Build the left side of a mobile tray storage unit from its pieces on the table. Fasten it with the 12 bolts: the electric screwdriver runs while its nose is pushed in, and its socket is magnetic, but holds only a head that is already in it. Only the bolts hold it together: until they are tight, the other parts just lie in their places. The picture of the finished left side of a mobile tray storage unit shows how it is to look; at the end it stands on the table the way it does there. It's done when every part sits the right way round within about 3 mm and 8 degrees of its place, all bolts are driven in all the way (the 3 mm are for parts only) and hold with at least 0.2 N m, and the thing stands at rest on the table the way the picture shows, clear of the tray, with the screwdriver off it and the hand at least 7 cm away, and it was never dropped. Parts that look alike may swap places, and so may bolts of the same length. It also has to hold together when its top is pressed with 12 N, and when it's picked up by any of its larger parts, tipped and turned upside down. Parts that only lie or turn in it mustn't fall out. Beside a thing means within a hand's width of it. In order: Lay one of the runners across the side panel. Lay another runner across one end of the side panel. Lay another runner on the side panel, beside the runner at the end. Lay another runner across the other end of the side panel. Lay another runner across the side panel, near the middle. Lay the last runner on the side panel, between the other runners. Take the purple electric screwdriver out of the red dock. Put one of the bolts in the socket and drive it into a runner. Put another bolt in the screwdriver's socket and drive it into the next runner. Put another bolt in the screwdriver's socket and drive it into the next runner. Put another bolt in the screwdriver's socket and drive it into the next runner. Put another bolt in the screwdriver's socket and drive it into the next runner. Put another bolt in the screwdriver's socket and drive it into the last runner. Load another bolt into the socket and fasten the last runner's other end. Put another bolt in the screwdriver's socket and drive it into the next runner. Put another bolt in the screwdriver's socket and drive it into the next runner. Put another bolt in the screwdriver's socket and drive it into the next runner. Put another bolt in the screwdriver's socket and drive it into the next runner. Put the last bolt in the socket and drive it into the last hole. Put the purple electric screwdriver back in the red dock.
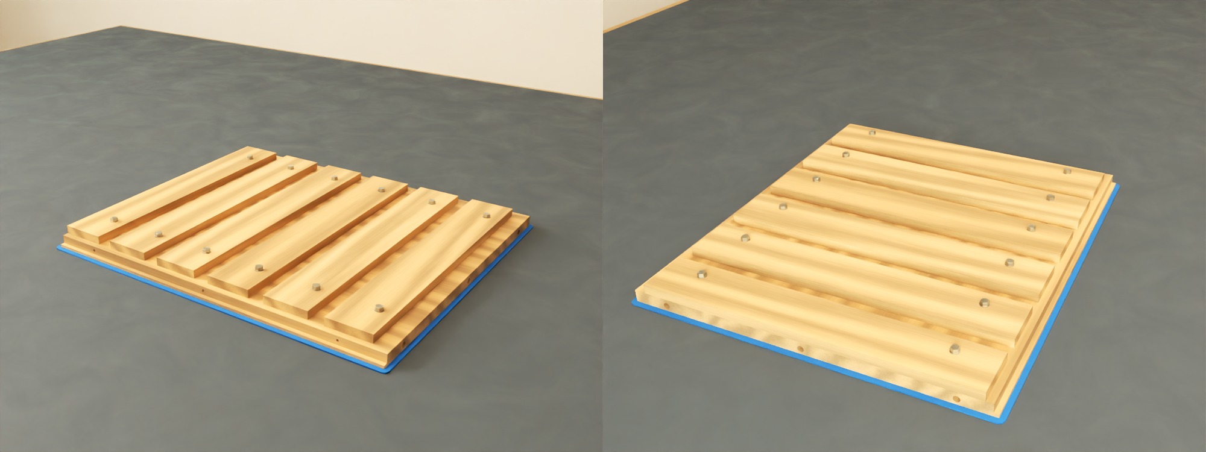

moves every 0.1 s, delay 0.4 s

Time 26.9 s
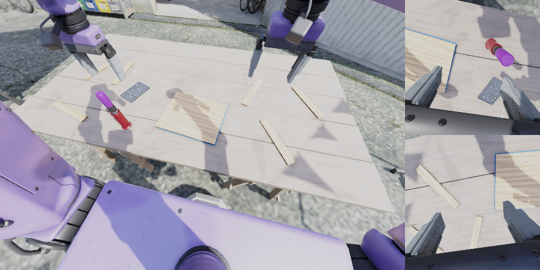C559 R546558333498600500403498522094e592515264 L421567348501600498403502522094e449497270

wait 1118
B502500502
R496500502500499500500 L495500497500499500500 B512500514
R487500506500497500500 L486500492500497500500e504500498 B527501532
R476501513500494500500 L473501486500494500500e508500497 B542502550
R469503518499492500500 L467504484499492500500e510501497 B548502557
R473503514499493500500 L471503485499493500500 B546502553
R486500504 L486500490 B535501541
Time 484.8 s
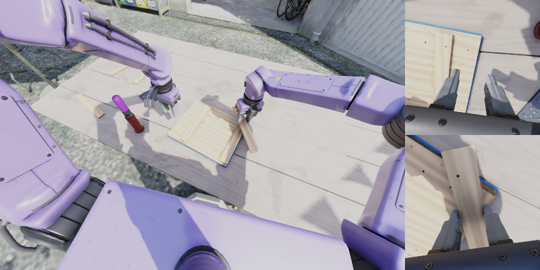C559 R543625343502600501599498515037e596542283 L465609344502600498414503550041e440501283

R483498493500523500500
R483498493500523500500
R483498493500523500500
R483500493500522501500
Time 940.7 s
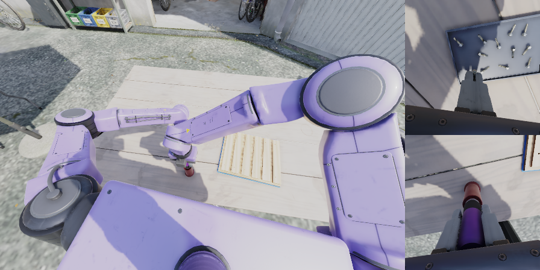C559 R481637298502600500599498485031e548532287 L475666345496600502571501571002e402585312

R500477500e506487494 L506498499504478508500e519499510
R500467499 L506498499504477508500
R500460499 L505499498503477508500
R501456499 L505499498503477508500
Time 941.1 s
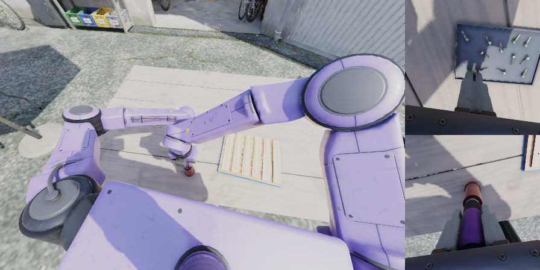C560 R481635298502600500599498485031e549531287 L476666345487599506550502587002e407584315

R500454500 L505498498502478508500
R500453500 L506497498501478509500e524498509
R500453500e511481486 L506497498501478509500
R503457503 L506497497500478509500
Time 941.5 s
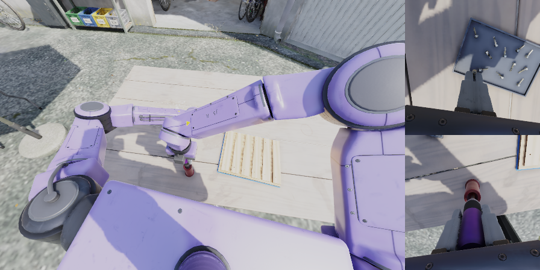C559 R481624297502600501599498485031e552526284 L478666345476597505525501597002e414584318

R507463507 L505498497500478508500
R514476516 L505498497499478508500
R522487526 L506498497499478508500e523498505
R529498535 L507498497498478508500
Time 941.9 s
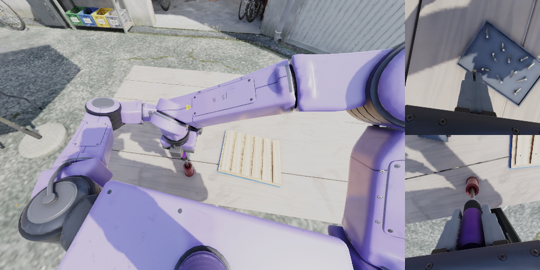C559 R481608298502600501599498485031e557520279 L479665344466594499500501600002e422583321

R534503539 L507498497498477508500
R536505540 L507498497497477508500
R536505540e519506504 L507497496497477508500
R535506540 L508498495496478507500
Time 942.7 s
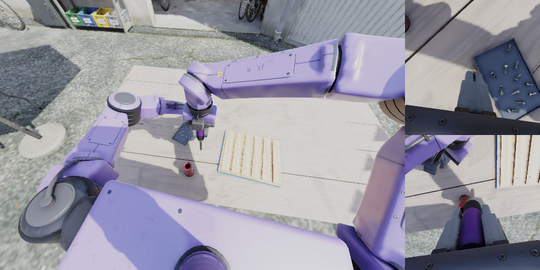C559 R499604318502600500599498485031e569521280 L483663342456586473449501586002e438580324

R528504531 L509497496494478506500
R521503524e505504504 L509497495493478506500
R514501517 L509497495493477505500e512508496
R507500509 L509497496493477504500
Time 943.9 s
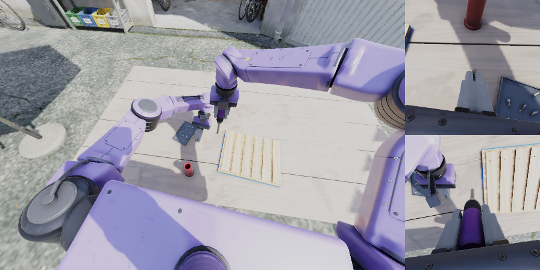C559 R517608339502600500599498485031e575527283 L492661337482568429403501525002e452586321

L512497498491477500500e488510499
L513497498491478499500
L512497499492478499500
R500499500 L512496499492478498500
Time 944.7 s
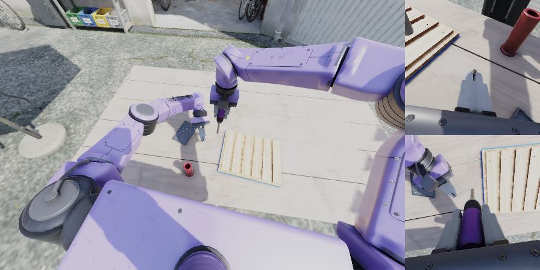C560 R517607339502600500599498485031e575527283 L500659335522552418403500474002e446590321

L512497501493477495500
L512496501493477495500e468506494
L512497502493478494500
L512496502494478494500
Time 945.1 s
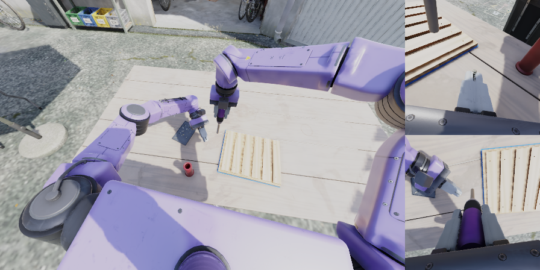C559 R517608339502600500599498485031e575527283 L504658335546543422414500450002e437591321

L512497502495478494500
L512497503495477494500
L511497503495477493500
L511496504495477492500
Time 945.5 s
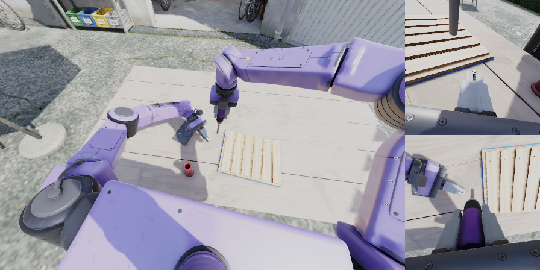C559 R517608339502600500599498485031e575527283 L508658336567534434429501429002e427594319

L510497503496477492500
L510496504497477492500
L510497504497478492500
L508497504498480493500
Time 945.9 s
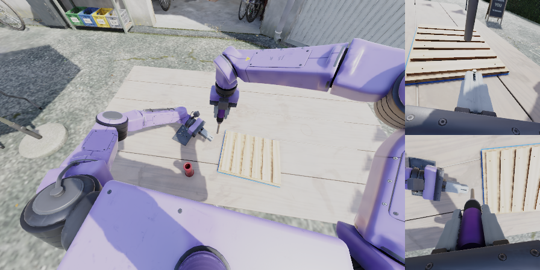C559 R517608339502600500599498485031e575527283 L512657337584525452450500413002e418595316

L507498503498482494500e483515484
L505498503499486495500
L504499501499490496500
hold
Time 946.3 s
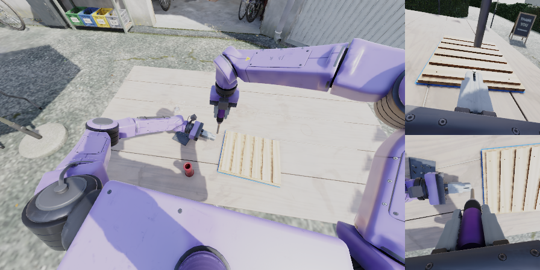C559 R517608339502600500599498485031e575527283 L516656338595516474474500404002e410599311

L501499500
hold
hold
hold
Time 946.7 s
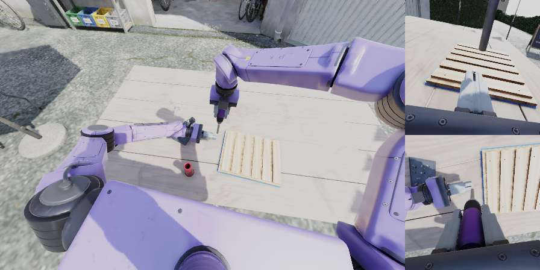C559 R517608339502600500599498485031e575527283 L518655339599511487487500401002e407602307

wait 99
R500501500
R500503500
R500507501
R500511502
R500514503
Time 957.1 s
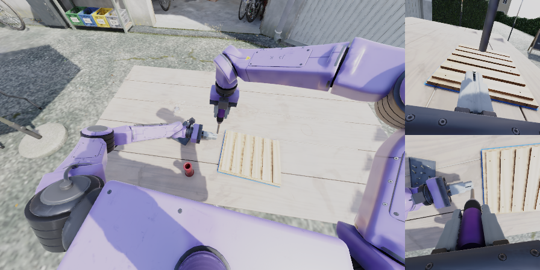C559 R517608339502600500599498485031e575527283 L518654339599511487487500401002e407602307

R500516503
R500513502
R500511500
R500507500
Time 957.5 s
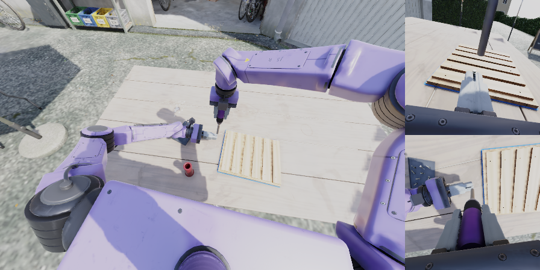C559 R517610339502600500599498485031e575529284 L518654339599511487487500401002e407602307

R500506499
R500505500
R500505500
R500505500
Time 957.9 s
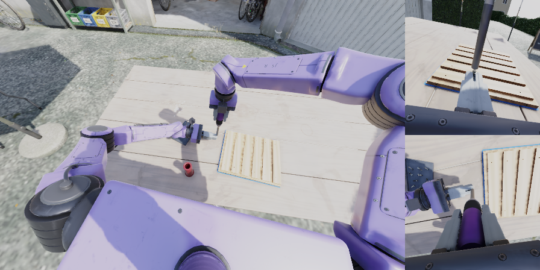C560 R517615340502600500599498485031e574531286 L518654339599511487487500401002e407602307

hold
hold
hold
hold
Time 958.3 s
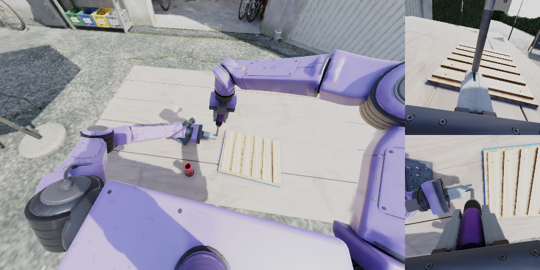C559 R517616340502600500599498485031e574532286 L517655339599511488488500401002e407602307

hold
hold
R500500499
R501499499
R501498499
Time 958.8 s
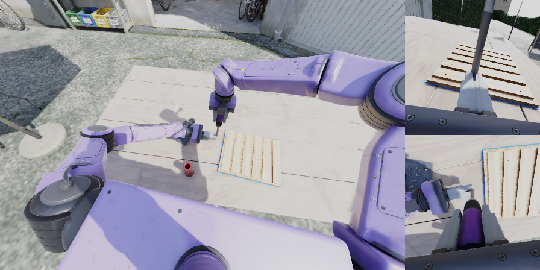C559 R517617340502600500599498485031e574532286 L518655339599511488487500401002e407602307

hold
hold
R500500500
hold
hold
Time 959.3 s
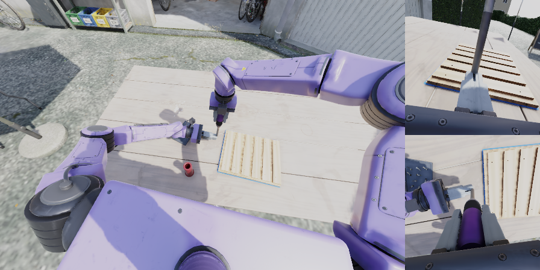C559 R517616340502600500599498485031e575531286 L518655339599511487487500401002e407602307

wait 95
L500499500500500500518
hold
hold
L499501499
hold
R500494500 L494500500
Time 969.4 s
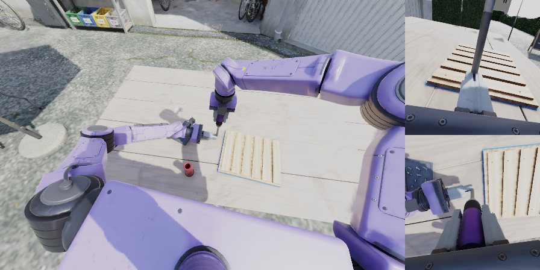C559 R517616340502600500599498485031e575531286 L518654339599511487487500401020e407602307

R501487500 L485498502500500502500
R509489505 L474501506502501510500
R522500511 L465506511504502523487
R534514518 L460511515506503535500
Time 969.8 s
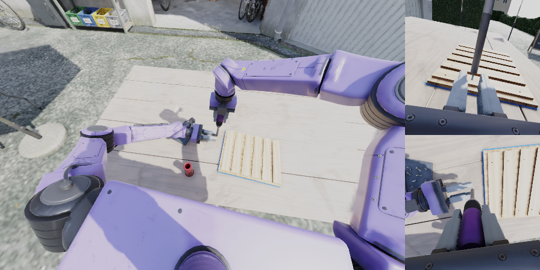C559 R517616340502600500599498485031e575531286 L517655339599511487487500401020e406602307

R543525522 L458514518507503543500
R542527521 L456514519508503547500e506426522
R538525519 L453513520508503548500
R527518513 L451511521509503548500
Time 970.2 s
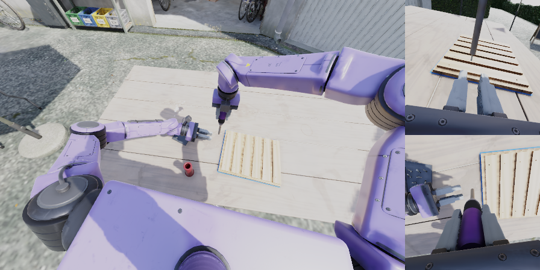C559 R522615343502600500599498485031e578532286 L508656342594531486485501401020e401592309

R519512509 L449511522510504548500
R511506505 L448509523511504549500
L447507524511504549500e577437512
L449504524511503546500
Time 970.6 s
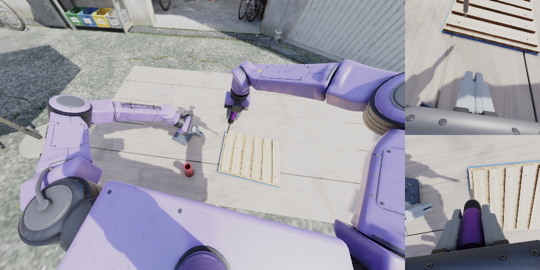C559 R535625350502600500599498485031e582538287 L493662347566574488482501402004e405569316

L454502521510502540500
L464500517509502532500
L475500512506502523500
L486500507504501514500
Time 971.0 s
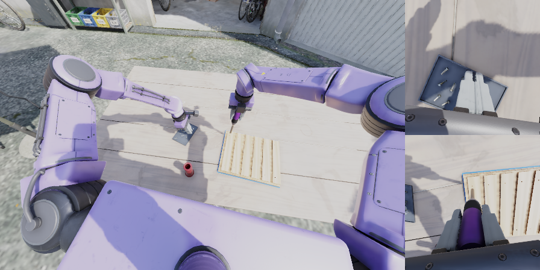C560 R538627351502600500599498485031e583539287 L476664355518598497477501403004e426547321

L494500503502501507500
Le503501500
hold
hold
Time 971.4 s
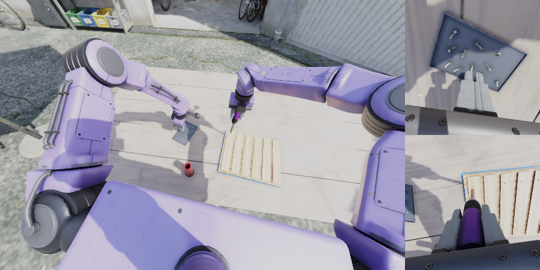C559 R538626351502600500599498485031e583539287 L466664359488599504475501403004e443542320

hold
hold
hold
hold
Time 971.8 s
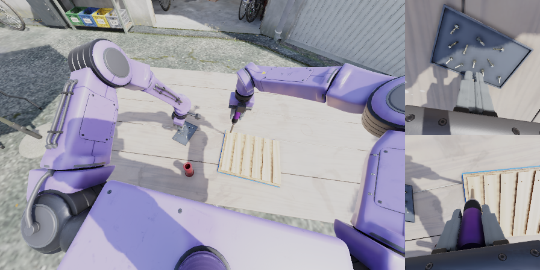C559 R538626351502600500599498485031e583539287 L466664360486599505474502403004e444542320

hold
hold
hold
hold
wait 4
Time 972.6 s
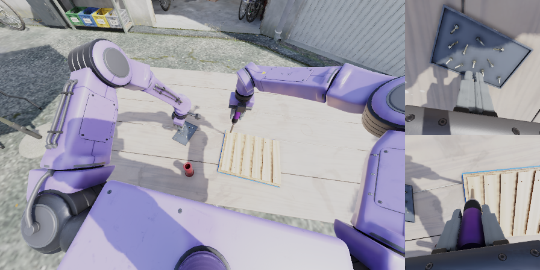C559 R538626351502600500599498485031e583539287 L466664359486599505474502403004e444542320

hold
hold
hold
hold
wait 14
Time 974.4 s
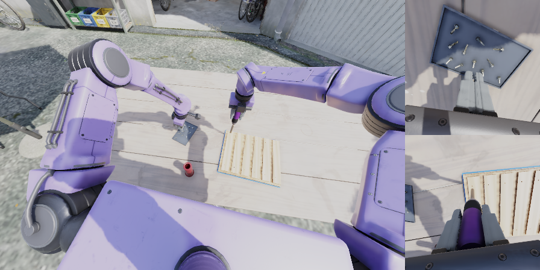C559 R538626351502600500599498485031e583539287 L466664359486599505474502403004e444542320

hold
hold
hold
hold
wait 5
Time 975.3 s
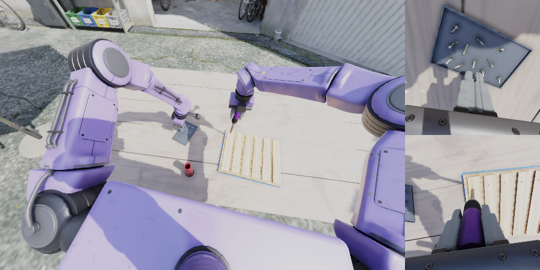C559 R538626351502600500599498485031e583539287 L466664359486599505474502403004e444542320

hold
hold
hold
hold
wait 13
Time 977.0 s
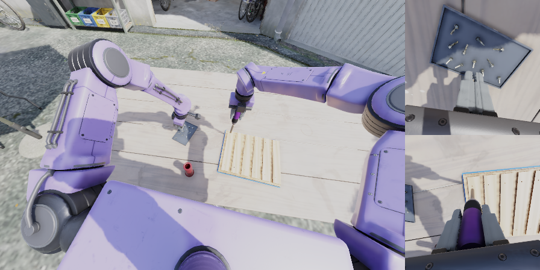C559 R538626351502600500599498485031e583539287 L466664359486599505474502403004e444542320

hold
hold
hold
hold
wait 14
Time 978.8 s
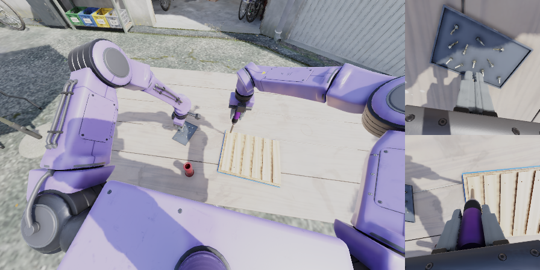C559 R538626351502600500599498485031e583539287 L466664359486599505474502403004e444542320

hold
hold
hold
hold
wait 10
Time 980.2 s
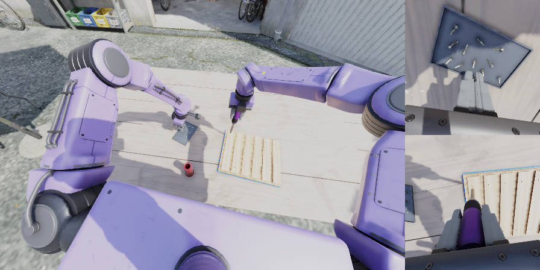C559 R538626351502600500599498485031e583539287 L466664359486599505474502403004e444542320

hold
hold
hold
hold
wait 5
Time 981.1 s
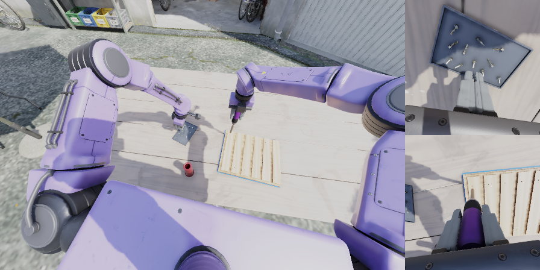C559 R538626351502600500599498485031e583539287 L466664359486599505474502403004e444542320

hold
hold
hold
hold
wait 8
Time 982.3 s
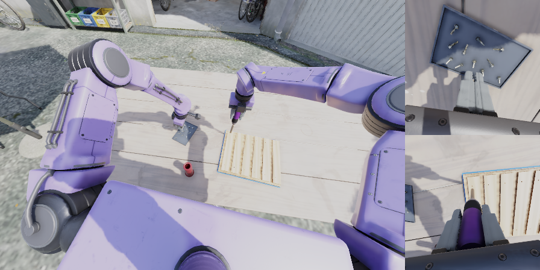C559 R538626351502600500599498485031e583539287 L466664359486599505474502403004e444542320

hold
hold
hold
hold
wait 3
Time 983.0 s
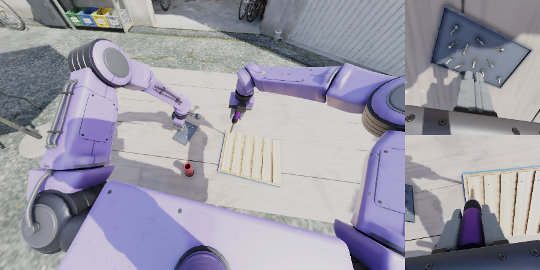C559 R538626351502600500599498485031e583539287 L466664359486599505474502403004e444542320

hold
hold
hold
hold
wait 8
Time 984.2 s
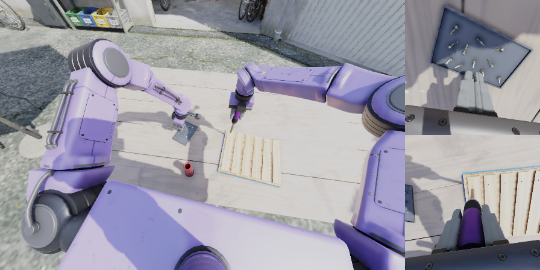C559 R538626351502600500599498485031e583539287 L466664359486599505474502403004e444542320

hold
hold
hold
hold
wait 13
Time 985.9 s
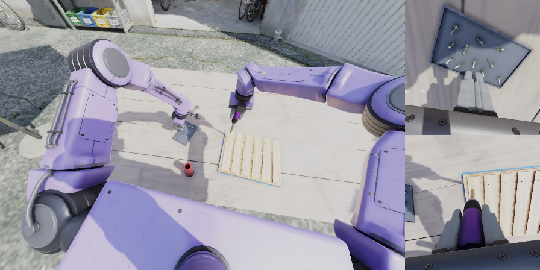C559 R538626351502600500599498485031e583539287 L466664359486599505474502403004e444542320

hold
hold
hold
hold
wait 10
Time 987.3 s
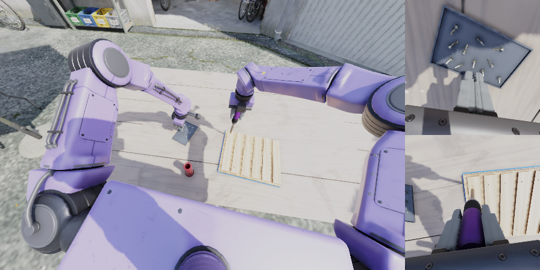C559 R538626351502600500599498485031e583539287 L466664359486599505474502403004e444542320

hold
hold
hold
hold
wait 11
